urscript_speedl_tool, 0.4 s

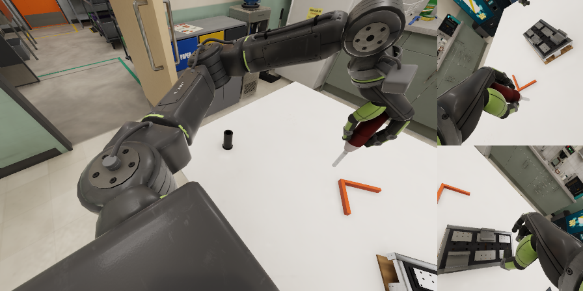R 567 310 -64, 1 100 1, 69 -1 73, 26, tips 16 19 107, 16 75 107, 6 43 74, -10 40 66, -21 39 59. L 313 269 257, -4 100 3, -97 -5 25, 27, tips 16 -25 124, 23 -68 125, 6 -67 124, -10 -43 56, -22 -42 51. Base. Head 53 49. Camera 572, 0 75 66, 100 0 0

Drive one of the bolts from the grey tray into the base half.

speedl(in_tool([0.000, -0.001, 0.000, 0.00, 0.00, 0.00]), a=5) # right
rq_move(186) # right
set_thumb([0.000, 0.000, 0.000]) # right
set_index([0.000, 0.000, 0.000]) # right
set_middle([0.000, 0.000, 0.000]) # right
set_ring([0.000, 0.000, 0.000]) # right
set_little([0.000, 0.000, 0.000]) # right
speedl(in_tool([0.001, 0.001, 0.000, 0.00, 0.00, 0.00]), a=5) # left
rq_move(223) # left
set_thumb([0.000, 0.000, 0.000]) # left
set_index([0.000, 0.000, 0.000]) # left
set_middle([0.000, 0.000, 0.000]) # left
set_ring([0.000, 0.000, 0.000]) # left
set_little([0.000, 0.000, 0.000]) # left
set_base([-0.002, -0.173, -0.003])
set_head([0.00, 0.00])
